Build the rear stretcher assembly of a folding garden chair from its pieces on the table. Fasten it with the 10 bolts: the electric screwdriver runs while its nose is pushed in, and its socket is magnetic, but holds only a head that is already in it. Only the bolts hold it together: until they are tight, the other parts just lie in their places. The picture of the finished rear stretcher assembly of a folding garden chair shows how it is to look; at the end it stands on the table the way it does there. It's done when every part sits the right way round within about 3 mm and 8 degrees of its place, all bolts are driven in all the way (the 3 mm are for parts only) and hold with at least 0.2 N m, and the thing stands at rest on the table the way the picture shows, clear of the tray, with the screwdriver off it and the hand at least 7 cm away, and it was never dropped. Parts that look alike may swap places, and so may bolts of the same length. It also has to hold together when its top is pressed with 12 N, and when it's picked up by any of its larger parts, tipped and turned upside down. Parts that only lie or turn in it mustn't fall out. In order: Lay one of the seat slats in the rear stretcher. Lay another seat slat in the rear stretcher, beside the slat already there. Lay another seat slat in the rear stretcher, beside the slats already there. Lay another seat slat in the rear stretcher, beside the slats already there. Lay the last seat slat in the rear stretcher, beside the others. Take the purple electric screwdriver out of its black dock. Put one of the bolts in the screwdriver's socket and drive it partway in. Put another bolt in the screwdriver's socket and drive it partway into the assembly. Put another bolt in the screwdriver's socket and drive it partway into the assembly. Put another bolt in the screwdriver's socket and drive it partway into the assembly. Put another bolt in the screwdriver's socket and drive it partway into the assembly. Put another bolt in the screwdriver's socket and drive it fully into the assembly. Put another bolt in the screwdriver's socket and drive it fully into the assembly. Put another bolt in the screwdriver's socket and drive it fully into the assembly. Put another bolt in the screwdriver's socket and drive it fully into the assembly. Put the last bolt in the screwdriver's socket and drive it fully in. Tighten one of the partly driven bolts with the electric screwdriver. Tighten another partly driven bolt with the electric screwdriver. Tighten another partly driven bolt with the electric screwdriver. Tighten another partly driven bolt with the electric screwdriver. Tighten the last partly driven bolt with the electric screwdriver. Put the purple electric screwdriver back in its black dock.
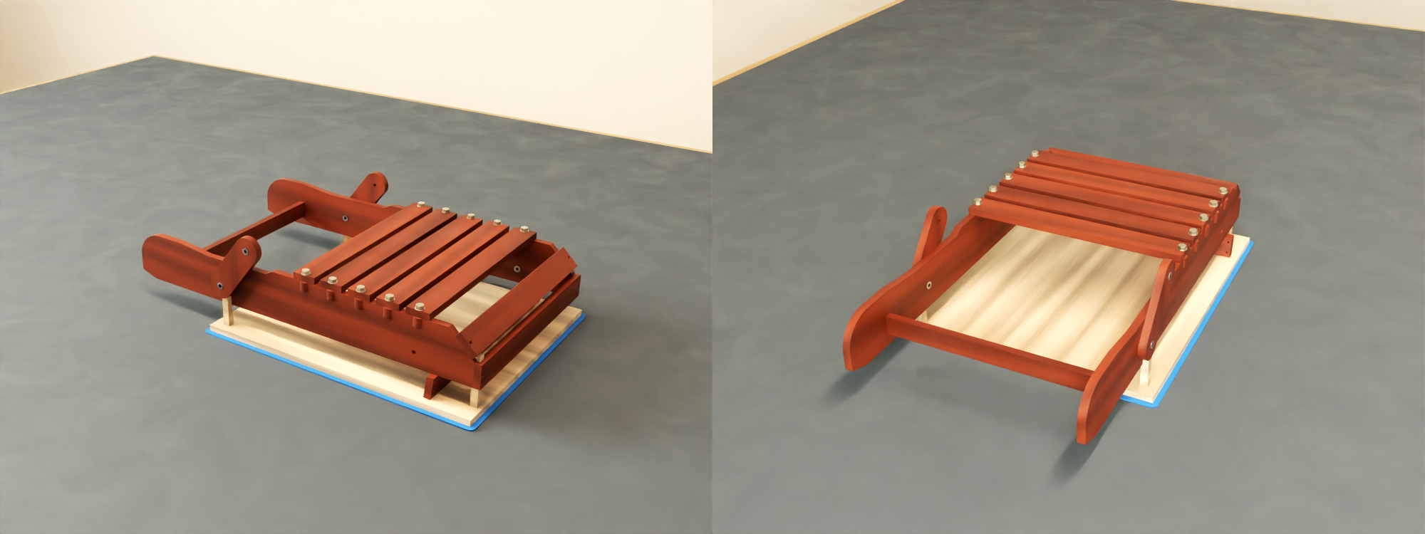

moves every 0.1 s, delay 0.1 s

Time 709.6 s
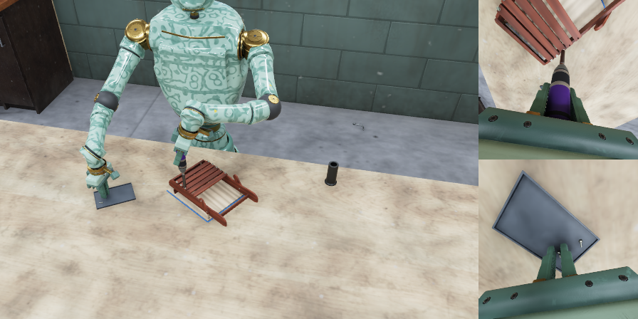C540 R370799555499600500471500404011e366739627 L444750548466594505485500401032e525714579

R495488501500494500500
R490489502500487500500
R487492503500483500500
R488494503500484500500
R492496502500488500500
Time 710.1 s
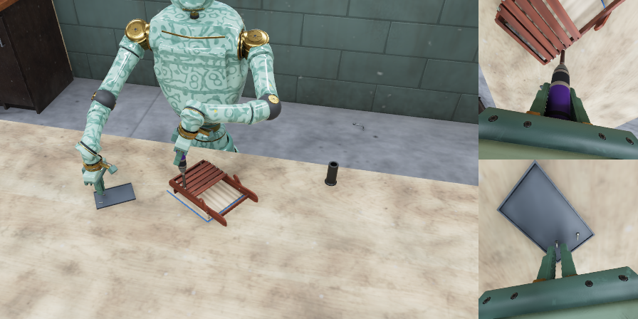C540 R366795555499600500488500401011e363738627 L444750548465594505485500401032e525714579

R496497501
hold
hold
R500500500
hold
hold
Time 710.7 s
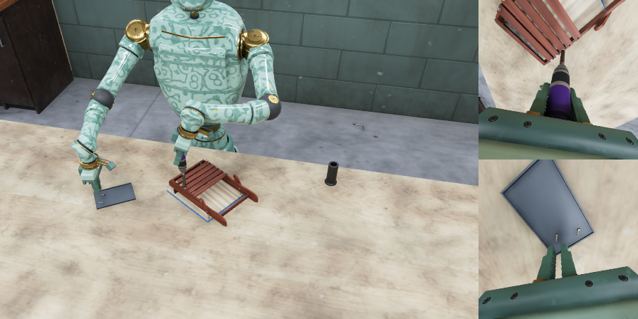C540 R364794556499600500498500400011e362737628 L444750548466594505485500401032e525714579

R500499501
hold
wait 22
R501501501500503500500
R503503502500509500500
R504505502500514500500
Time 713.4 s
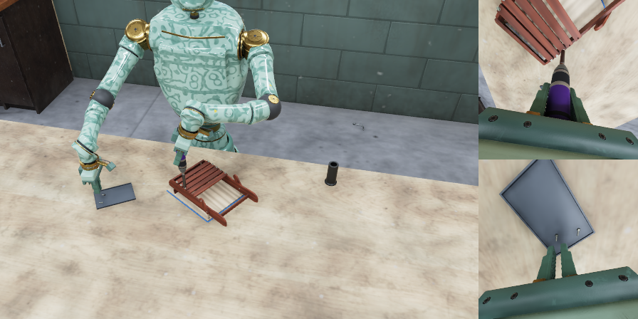C540 R364794556499600500497500400011e362737628 L444750548466594505485500401032e525714579

R504505501500515500500
R503506501500513500500
R502506502499510500500
R501506501499506500500
R500505501
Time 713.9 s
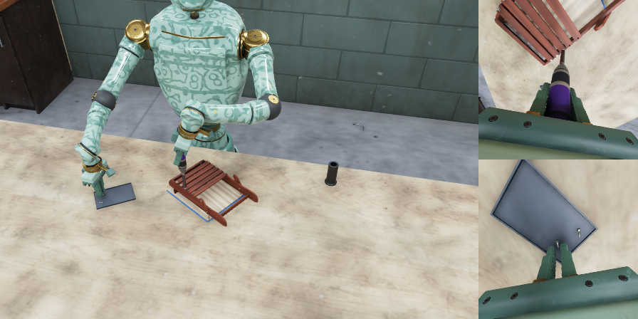C540 R366798556499600500472499404011e363739628 L444750548466594505485500401032e525714579

R501504500
R501503500
hold
R500500501
R500500501500500500496
hold
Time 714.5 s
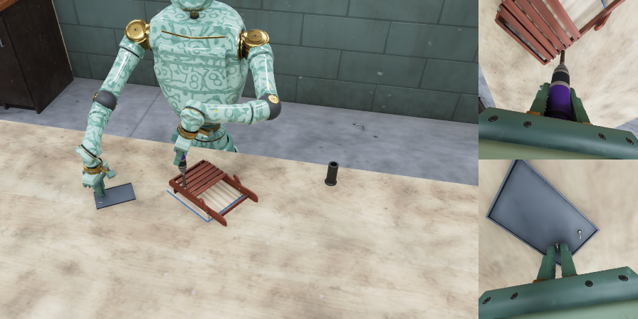C540 R366800556499600500471499404011e364740628 L444750548466594505485500401032e525714579

hold
hold
R500500501500500500495
hold
hold
